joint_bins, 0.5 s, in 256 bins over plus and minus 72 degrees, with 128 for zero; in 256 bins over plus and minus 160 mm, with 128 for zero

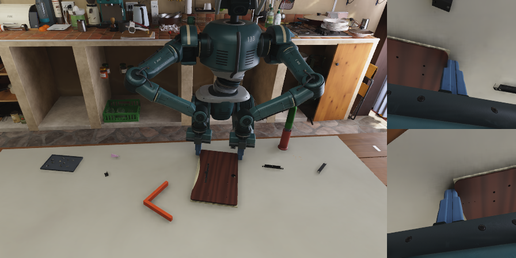R joints 72 47 -114 119 -121 67 -84, 319 -182 776, 0 -1 -100, 25 97 -2, 0. L joints 76 11 -114 95 -108 67 -103, 367 8 776, 1 3 -100, 23 97 3, 0. Torso joints 420. Base. Camera 1274 -316 1543, -83 10 -55, 10 99 2

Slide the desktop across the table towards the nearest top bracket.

118 130 139 128 125 134 125 1 126 129 130 129 126 130 128 0 129 128 128 128
